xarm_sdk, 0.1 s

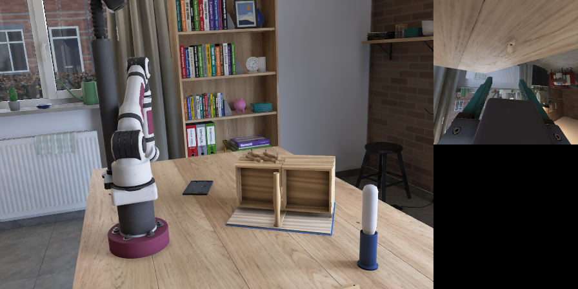R -54 414 86, -50 72 -49, -83 -56 2, 60. Camera -18 -1036 523, 24 94 -23, 96 -26 -6
arm.set_servo_cartesian([-54.1, 414.2, 85.9, 178.1, 60.6, -57.4])
arm.set_gripper_position(637)

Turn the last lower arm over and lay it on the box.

arm.set_servo_cartesian([-57.2, 413.8, 61.3, 179.9, 58.3, -56.4])
